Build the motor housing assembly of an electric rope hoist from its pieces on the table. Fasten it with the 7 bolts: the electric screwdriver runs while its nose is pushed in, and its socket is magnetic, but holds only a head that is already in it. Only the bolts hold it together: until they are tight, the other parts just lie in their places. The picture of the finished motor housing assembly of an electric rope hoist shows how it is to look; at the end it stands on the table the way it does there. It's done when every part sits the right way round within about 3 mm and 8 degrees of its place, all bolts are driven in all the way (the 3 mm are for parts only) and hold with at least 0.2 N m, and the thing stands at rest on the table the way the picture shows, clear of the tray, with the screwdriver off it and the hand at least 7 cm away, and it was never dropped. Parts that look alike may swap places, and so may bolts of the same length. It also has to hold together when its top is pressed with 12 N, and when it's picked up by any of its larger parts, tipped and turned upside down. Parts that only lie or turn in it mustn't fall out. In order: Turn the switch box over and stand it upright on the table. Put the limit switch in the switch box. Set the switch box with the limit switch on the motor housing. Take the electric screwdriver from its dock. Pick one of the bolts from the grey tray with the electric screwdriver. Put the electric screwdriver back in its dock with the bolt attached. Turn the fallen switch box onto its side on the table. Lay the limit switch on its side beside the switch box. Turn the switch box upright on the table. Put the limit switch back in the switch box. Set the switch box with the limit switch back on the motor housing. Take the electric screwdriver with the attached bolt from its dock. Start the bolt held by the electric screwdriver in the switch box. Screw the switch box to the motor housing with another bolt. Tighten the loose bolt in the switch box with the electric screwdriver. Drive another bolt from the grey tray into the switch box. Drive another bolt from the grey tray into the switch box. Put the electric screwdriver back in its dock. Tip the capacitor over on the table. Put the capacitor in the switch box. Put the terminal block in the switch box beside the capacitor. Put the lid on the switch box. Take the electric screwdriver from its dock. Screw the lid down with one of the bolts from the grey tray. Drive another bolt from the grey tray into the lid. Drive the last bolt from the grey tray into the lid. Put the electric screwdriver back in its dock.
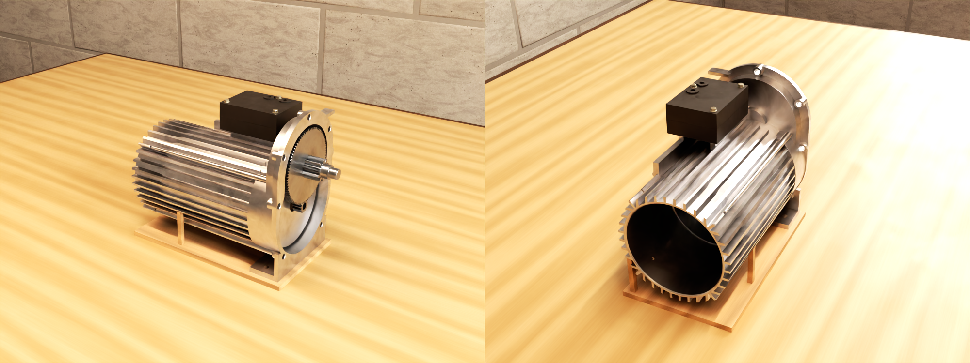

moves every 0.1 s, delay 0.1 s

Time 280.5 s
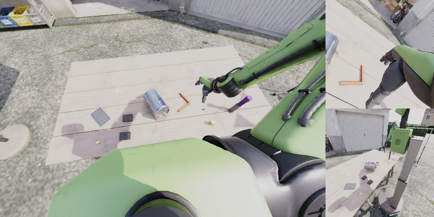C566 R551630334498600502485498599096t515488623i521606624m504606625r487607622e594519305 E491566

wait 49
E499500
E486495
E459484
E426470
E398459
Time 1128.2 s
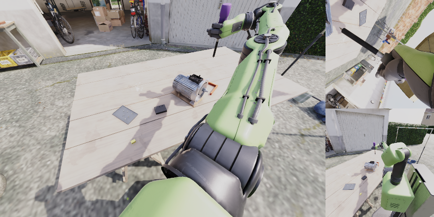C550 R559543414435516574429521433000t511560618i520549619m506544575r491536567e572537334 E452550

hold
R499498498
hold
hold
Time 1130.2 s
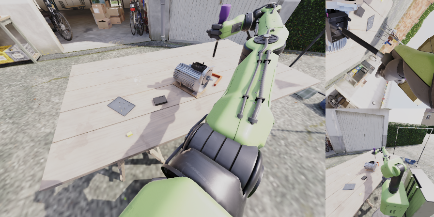C550 R559544414435516574429521433000t511560618i520549619m506544575r491536567e572538334 E452550

hold
hold
hold
hold
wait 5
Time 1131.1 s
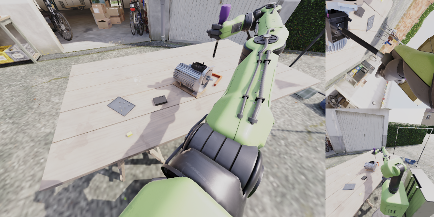C550 R559544414435516574429521433000t511560618i520549619m506544575r491536567e572538334 E452550

hold
hold
hold
hold
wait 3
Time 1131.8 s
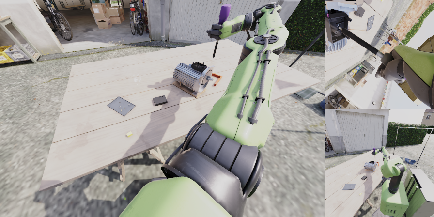C550 R559544414435516574429521433000t511560618i520549619m506544575r491536567e572538334 E452550

hold
hold
hold
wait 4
R499498499
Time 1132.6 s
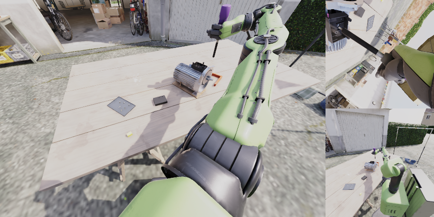C550 R559544414435516574429521433000t511560618i520549619m506544575r491536567e572538334 E452550

R499493499
R500485499e500486500
R500477499e500477500
R499474499e500472500
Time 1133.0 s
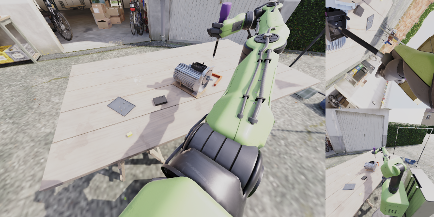C550 R559543414435516574429521433000t511560618i520549619m506544575r491536567e572537333 E452550

R499475499e500473500
R500479499e500476500
R500486499e501483500
hold
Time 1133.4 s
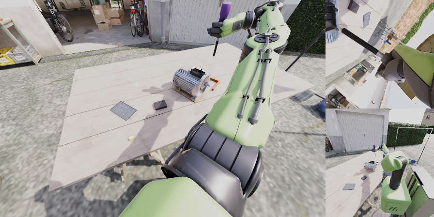C550 R559542414435516574429521433000t511560618i520549619m506544575r491536567e572537334 E452550

hold
hold
hold
hold
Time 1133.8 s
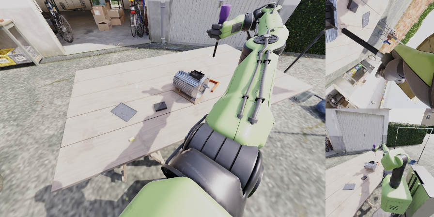C550 R559544414435516574429521433000t511560618i520549619m506544575r491536567e572538334 E452550

hold
hold
hold
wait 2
R499499502498502503500
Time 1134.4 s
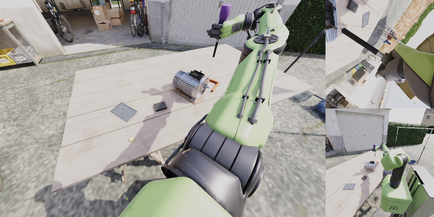C550 R559544414435516574429521433000t511560618i520549619m506544575r491536567e572538334 E452550

R499499504496503506500
R499499504496503507500
R500498503498502504500
hold
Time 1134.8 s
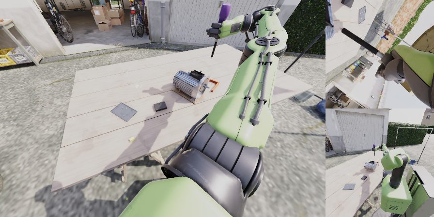C550 R559544416437514576425513435000t511560618i520549619m506544575r491536567e573539333 E452550

R499498499500500500500
hold
hold
R500499499
R500499500499500501500
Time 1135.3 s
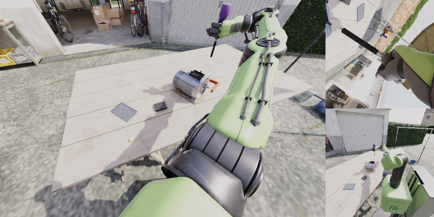C550 R559543416437513577424512436000t511560618i520549619m506544575r491536567e573539333 E452550

R500499501498501502500e501501500
R495499501498501502500
R487500501498498501500r500501495
R480498501499496500500
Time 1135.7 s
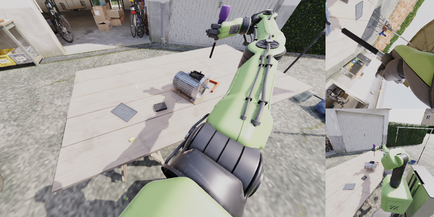C550 R558544417437513577423509436000t511560618i520549619m506544575r491536567e573541333 E452550

R478499501499496500500
R479498501500497500500
R480499501500497500500
R479499501500497500500
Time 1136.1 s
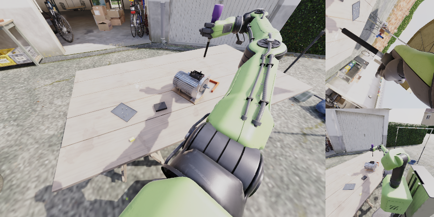C550 R549544418433513573427508432000t511560618i520549619m506544575r491536567e573540333 E452550

R478499501499497500500
R483503500
R492511499500498499500
R498519499500498499500
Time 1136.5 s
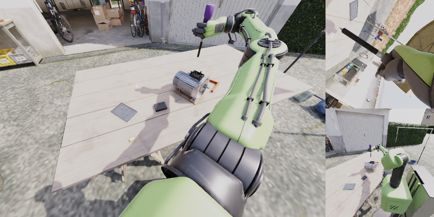C550 R540545418431513571429508430000t511560618i520549619m506544575r491536567e574540333 E452550

R500522499
R500521499499499500500
R499520498499499500500
R499520498
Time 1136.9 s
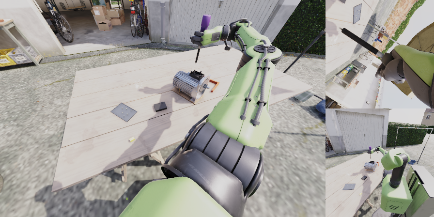C550 R540554418429513569431508428000t511560618i520549619m506544575r491536567e574545333 E452550

R499520499
R499520499
R499521499
R499516499
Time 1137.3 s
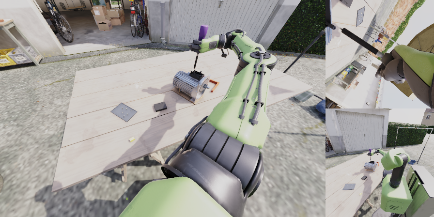C550 R540563418429513569431508428000t511560618i520549619m506544575r491536567e574550333 E452550

R500507499
hold
hold
hold
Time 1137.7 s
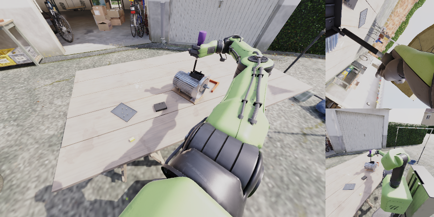C550 R540568418429513569431508428000t511560618i520549619m506544575r491536567e575552333 E452550

hold
hold
hold
hold
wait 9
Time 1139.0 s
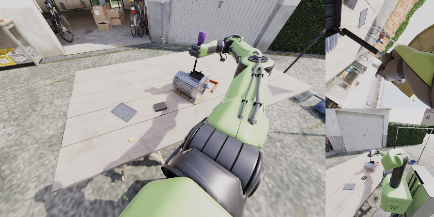C550 R540568418429513569431508428000t511560618i520549619m506544575r491536567e575552333 E452550

hold
hold
hold
hold
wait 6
